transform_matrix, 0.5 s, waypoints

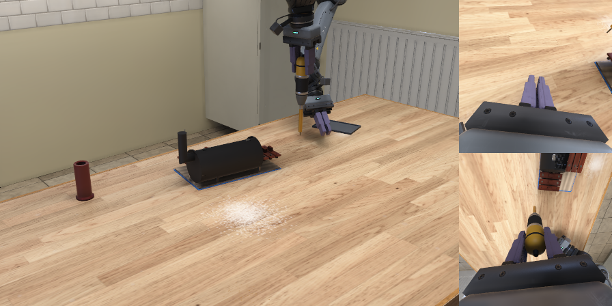R 429 -88 297, -1 12 -99, -99 -10 -1, 35. L 375 90 58, 71 -32 -63, -43 -90 -3, 8. Base. Camera 1435 -1183 647, -71 59 -38, 64 77 -1
right matrix: 0.104 -0.995 -0.007 0.429 -0.987 -0.104 0.119 -0.088 -0.119 -0.005 -0.993 0.297; gripper: 0.035
left matrix: 0.555 -0.433 0.710 0.375 -0.295 -0.901 -0.318 0.090 0.777 -0.033 -0.628 0.058; gripper: 0.008
base: 0.000 0.000 0.000

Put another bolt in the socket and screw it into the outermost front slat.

right matrix: 0.004 -1.000 -0.002 0.395 -0.993 -0.004 0.117 -0.145 -0.117 0.002 -0.993 0.272; gripper: 0.000
left matrix: 0.763 -0.498 0.411 0.301 -0.460 -0.866 -0.196 0.185 0.454 -0.040 -0.890 0.066; gripper: 0.012
